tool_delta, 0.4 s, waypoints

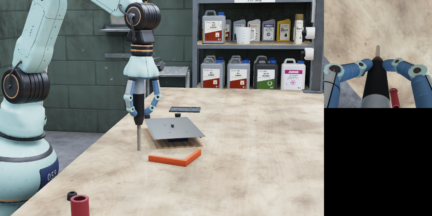R -62 270 1227, -4 100 -2, 41 0 -91, 23, tips 0 -18 145, 14 9 145, -22 11 146. Base. Camera 1244, 0 21 98, 100 1 0

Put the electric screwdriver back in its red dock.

R391609498499500500485t500525485i467486475m536479472 B500500500
